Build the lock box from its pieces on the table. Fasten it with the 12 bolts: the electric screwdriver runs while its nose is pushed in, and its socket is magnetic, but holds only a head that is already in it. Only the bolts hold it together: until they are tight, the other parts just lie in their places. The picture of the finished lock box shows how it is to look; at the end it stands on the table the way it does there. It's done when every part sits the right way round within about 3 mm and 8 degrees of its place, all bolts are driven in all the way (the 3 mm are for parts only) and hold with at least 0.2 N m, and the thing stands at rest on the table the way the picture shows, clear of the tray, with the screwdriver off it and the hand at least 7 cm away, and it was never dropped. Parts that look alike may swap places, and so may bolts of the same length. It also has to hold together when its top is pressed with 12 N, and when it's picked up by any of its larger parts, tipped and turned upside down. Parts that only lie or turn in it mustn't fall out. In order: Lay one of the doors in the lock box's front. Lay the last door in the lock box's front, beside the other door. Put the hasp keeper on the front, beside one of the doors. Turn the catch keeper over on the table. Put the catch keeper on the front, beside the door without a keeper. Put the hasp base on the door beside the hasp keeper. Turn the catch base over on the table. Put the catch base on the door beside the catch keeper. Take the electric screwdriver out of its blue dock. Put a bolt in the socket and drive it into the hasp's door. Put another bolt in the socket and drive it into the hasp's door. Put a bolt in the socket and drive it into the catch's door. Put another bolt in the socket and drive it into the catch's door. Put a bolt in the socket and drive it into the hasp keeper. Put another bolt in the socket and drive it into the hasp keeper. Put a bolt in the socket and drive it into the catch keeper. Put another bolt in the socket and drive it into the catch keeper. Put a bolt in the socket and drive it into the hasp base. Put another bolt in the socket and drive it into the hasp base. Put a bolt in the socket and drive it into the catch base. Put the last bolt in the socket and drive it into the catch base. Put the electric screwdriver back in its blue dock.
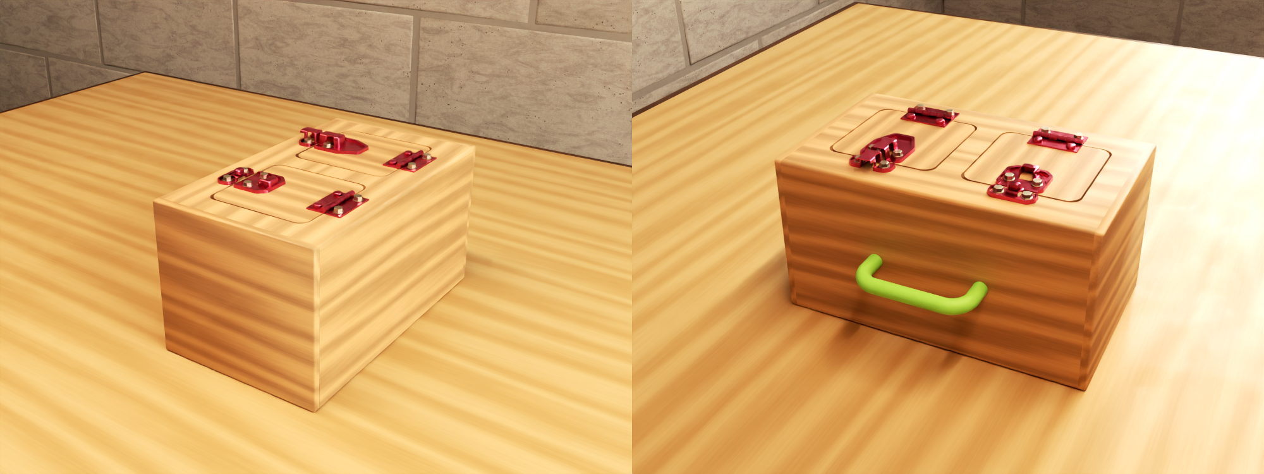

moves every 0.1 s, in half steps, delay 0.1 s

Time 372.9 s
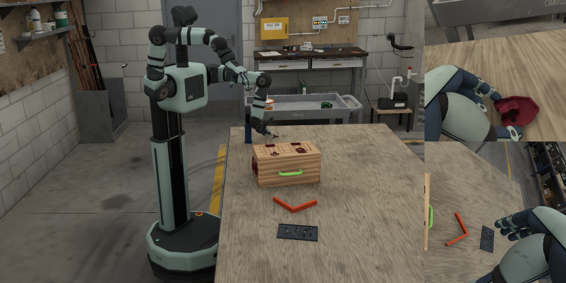C520 R524602703500600500577500436081t513490603i518589604m503589605r489590602e435546734 L577717862565574516524500403024t513486604i513436605m505463558r491466552e561622822

Lt500501500i500499500
hold
Lt500501500i500499500
Lt500502500i500499500
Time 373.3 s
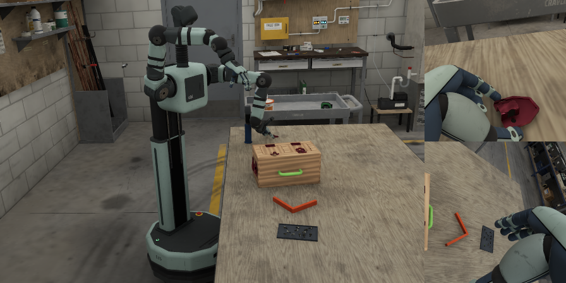C520 R524602703500600500577500436081t513490603i518589604m503589605r489590602e435546734 L577717862565574516524500403025t513487605i513435606m505463558r491466552e561622822

Lt500505500i500495500m500500501r500500501
Lt500504500m500500502r500500502
Lm500500503r500500503
hold
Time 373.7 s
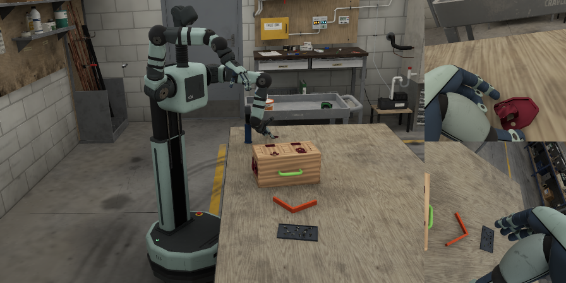C520 R524602703500600500577500436081t513490603i518589604m503589605r489590602e435546734 L577717863565574516524500403032t513491605i513430606m505463561r491466554e561622822

Lm500500502
Lr500500501
L498496501
L498492501
L496486499499500504500
L494478500497500511500
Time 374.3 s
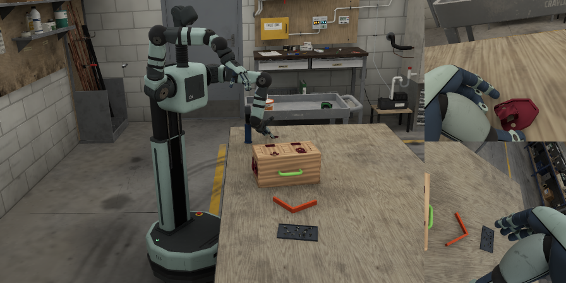C520 R524602703500600500577500436081t513490603i518589604m503589605r489590602e435546734 L577716862564575515524500403032t513491605i513430606m505463562r491466555e561620822

L491474499494500521500
L489472497492500528500
L489476497493500530500
L489482497493500523500
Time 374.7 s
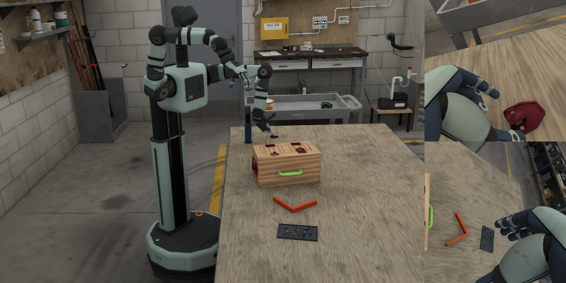C520 R524602704500600500577500436081t513490603i518589604m503589605r489590602e435546734 L575711862549586512524500403032t513491605i513430606m505463562r491466555e563608829

L491490499495500516500
hold
hold
hold
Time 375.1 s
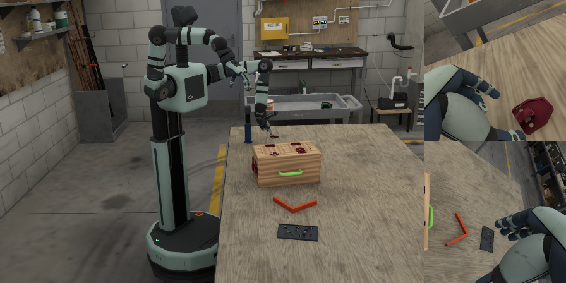C520 R524602703500600500577500436081t513490603i518589604m503589605r489590602e435546734 L574710862543590510524500403032t513491605i513430606m505463562r491466555e564604832

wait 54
Lt500501500i500499500
Lt500505500i500494500
Lt500511500i500488500
Lt500516499i500484498
Lt500515499i500487498
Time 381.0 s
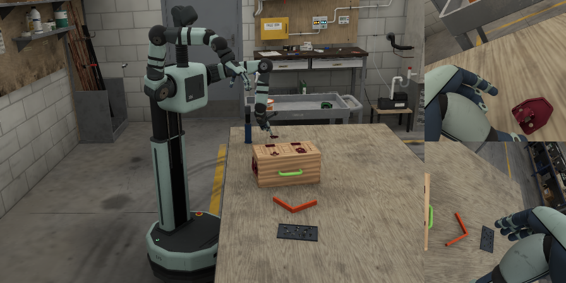C520 R524602704500600500577500436081t513490603i518589604m503589605r489590602e435546734 L574710862543590510524500403043t513498605i513421606m505463562r491466555e564605832

hold
hold
hold
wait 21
R496498501 L503498501499500503500t500492501i500508501
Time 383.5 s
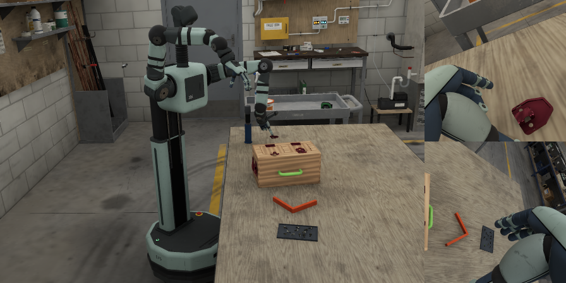C520 R524602704500600500577500436081t513490603i518589604m503589605r489590602e435546734 L574710862543590510524500403061t513511603i513411604m505463562r491466555e564605832

R496494501 L509500503498500507500t500490498i500511497
R496498499 L515502506497498511500t500487493i500513492
R494510496 L519506506496498514500t500489488i500510488
R492532490 L516508505496498512500t500491491i500505495
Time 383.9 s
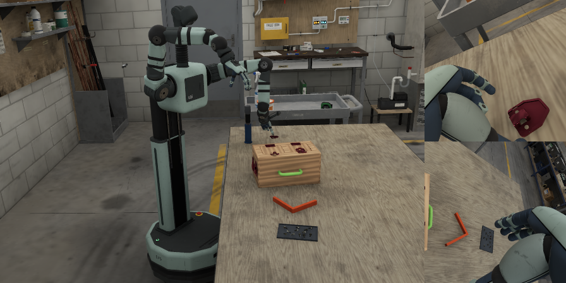C520 R523602703500600500577500436081t513490603i518589604m503589605r489590602e435546734 L577711862536593509525500403038t513496598i513427597m505463562r491466555e564603835

R488556483 L511510503499500509500t500496499i500504499m500500499r500500499
R484578478 L506508500499500504500t500497500i501504499m500500497r500500497
R479590475
R471594472 Lt500498499i500502498m500500497
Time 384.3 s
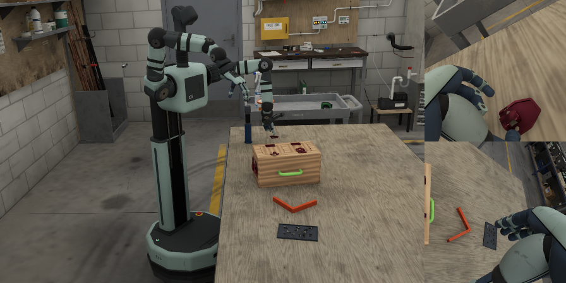C520 R521618699500600500577500436081t513490603i518589604m503589605r489590602e435550727 L579713863532594508525500403031t513491595i513432594m505463560r491466553e564604836

R462588468 L496498501m500500497r500500498
R450580464 Lr500500498
R435572458 Lm500500498
R426566455 Lr500499498
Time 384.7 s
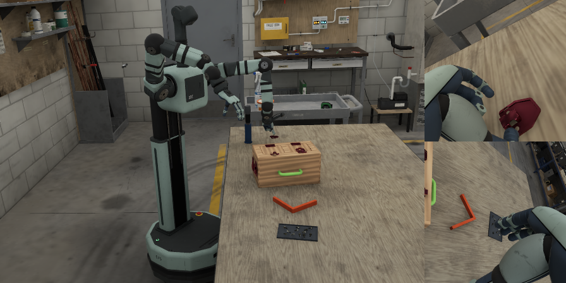C520 R511635691500600500577500436081t513490603i518589604m503589605r489590602e430555718 L579713863532594508525500403029t513490594i513433593m505463557r491466551e564604836

R423564454 Lm500500499
R423562454e444542453
R426562455
R428560456
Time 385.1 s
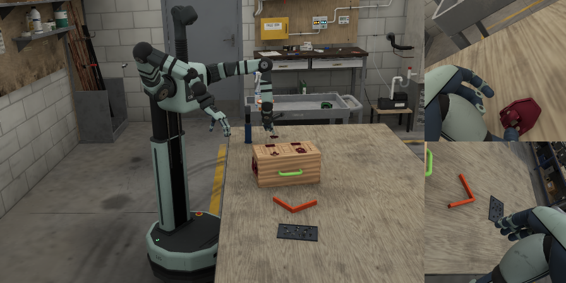C520 R495649682500600500577500436081t513490603i518589604m503589605r489590602e417564708 L579713863532594508525500403029t513490594i513433593m505463556r491465549e564604836

R439552462
R451542472
R466530482
R480516490
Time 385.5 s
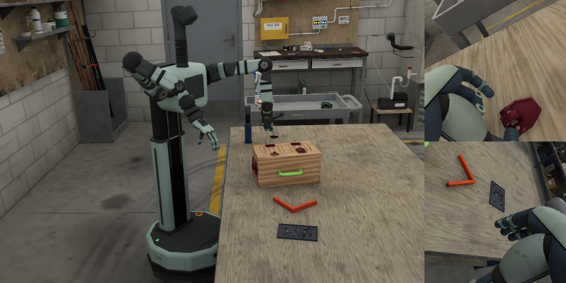C520 R485659675500600500577500436081t513490603i518589604m503589605r489590602e408571704 L578713863532594508525500403029t513490594i513433593m505463556r491465549e564604836

R491506497
hold
hold
hold
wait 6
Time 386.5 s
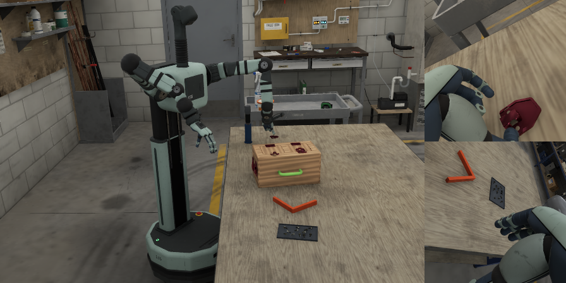C520 R484660674500600500577500436081t513490603i518589604m503589605r489590602e408571704 L578713863532594508525500403029t513490594i513433593m505463556r491465549e564604836

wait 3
L501504502
L505508503
L507516502
L509522503
L508524504
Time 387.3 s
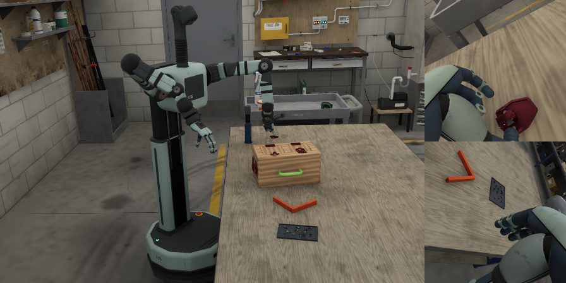C520 R484660674500600500577500436081t513490603i518589604m503589605r489590602e408571704 L580715863532594508525500403029t513490594i513433593m505463556r491465549e565607836

L506522504
L503518503
L501512502
L498506501
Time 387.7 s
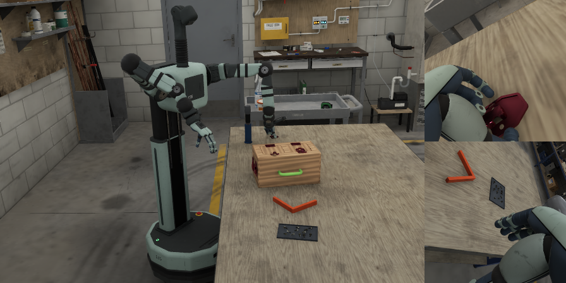C520 R484660674500600500577500436081t513490603i518589604m503589605r489590602e408571704 L581720864532594508525500403029t513490594i513433593m505463556r491465549e565610835

L499506503
Lt499499499i500501498
hold
hold
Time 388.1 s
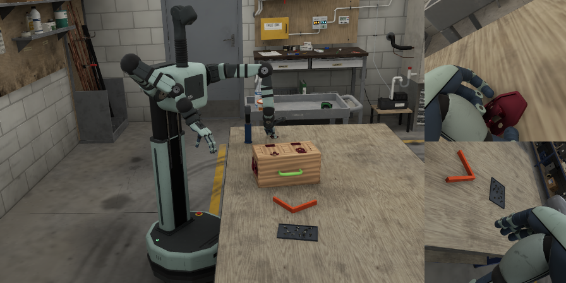C520 R484660674500600500577500436081t513490603i518589604m503589605r489590602e408571704 L581720863532594508525499403029t514490593i513433592m505463556r491465549e565611835

L499504503t500501498i500497499m500500505r500501505
Lt499501498
Li500498500m500500505r500500505
Lt498501499m500500503r500500503
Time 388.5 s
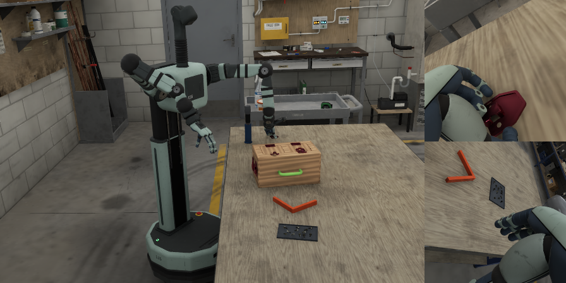C520 R484660674500600500577500436081t513490603i518589604m503589605r489590602e408571704 L581720863532594508525499403030t514490591i513431591m505463560r491466554e565611835

Lt498500499
Lt499496499i500504500
Lt499498500i500502500
Lt500495499i500505499m500500498r500500498
